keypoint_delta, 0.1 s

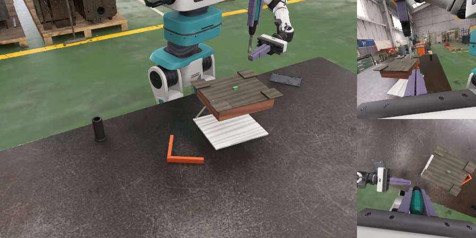R 293 422 1216, 0 100 0, -74 -1 -67, 27. L 318 591 1254, -74 14 -66, -67 0 74, 2. Base. Camera 802, 0 59 81, 100 0 0

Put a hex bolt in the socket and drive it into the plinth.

R513502524482500482522500518 L500500500503500497496500504 B500500500
